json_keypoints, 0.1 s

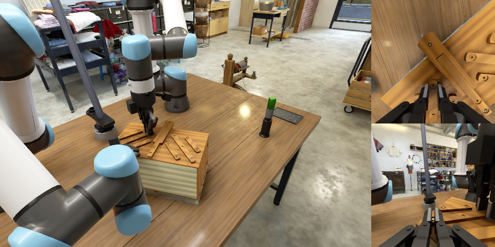R 333 -103 188, -92 38 -3, 38 93 0, 4. L 343 21 197, 0 0 -100, 98 -22 0, 15. Camera 854 -306 619, -58 58 -57, 72 70 -3
{"right": {"points": [444.2, -148.0, 192.6, 328.7, -113.7, 188.5, 337.8, -91.4, 188.5]}, "left": {"points": [343.0, 21.3, 316.6, 360.0, 16.9, 196.6, 325.6, 24.7, 196.6]}}

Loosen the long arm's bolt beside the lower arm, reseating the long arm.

{"right": {"points": [445.3, -144.3, 187.4, 329.7, -110.7, 184.4, 336.9, -92.0, 184.4]}, "left": {"points": [342.9, 22.3, 315.6, 352.7, 19.6, 195.6, 332.9, 23.9, 195.6]}}
